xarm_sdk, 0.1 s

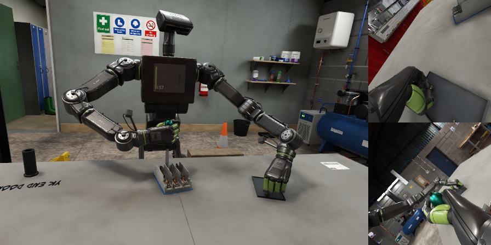R 375 -2 199, -68 73 8, 74 66 14, 0, tips 35 64 103, 20 38 68, 6 37 68, -9 33 63, -22 31 61. L 608 311 -1, 0 0 -100, -61 79 0, 0, tips 18 -40 106, 19 -55 108, 6 -43 73, -10 -40 65, -21 -39 59. Base. Camera 1237 -176 441, -94 22 -25, 21 98 6
right.set_servo_cartesian([375.2, -2.0, 198.6, 58.9, -80.8, -106.5])
right.set_gripper_position(0)
right.move_thumb(34.8, 63.7, 102.7)
right.move_index(20.1, 37.7, 67.7)
right.move_middle(5.8, 36.9, 68.2)
right.move_ring(-9.1, 32.6, 63.3)
right.move_little(-21.8, 31.1, 60.8)
left.set_servo_cartesian([608.1, 310.8, -1.2, 180.0, 0.1, -142.5])
left.set_gripper_position(0)
left.move_thumb(17.6, -39.7, 106.4)
left.move_index(18.7, -55.5, 107.5)
left.move_middle(6.0, -43.5, 73.3)
left.move_ring(-9.9, -39.6, 65.2)
left.move_little(-21.4, -39.2, 59.1)
base.move(0.0, 0.0, 0.0)

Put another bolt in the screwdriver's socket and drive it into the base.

right.set_servo_cartesian([375.3, -1.7, 198.9, 60.5, -81.0, -108.1])
right.move_thumb(34.1, 64.3, 102.3)
right.move_index(21.0, 46.7, 56.7)
right.move_middle(6.2, 44.9, 55.2)
right.move_ring(-10.3, 43.6, 53.7)
right.move_little(-21.8, 40.9, 48.6)
left.set_servo_cartesian([607.8, 311.4, -2.6, 179.9, 0.1, -142.5])
left.set_gripper_position(4)
left.move_thumb(17.6, -39.9, 106.2)
left.move_index(18.7, -54.0, 106.0)
left.move_middle(5.8, -43.9, 74.4)
left.move_ring(-10.1, -39.8, 66.2)
left.move_little(-21.4, -39.3, 59.8)
base.move(-0.1, 0.2, 0.0)
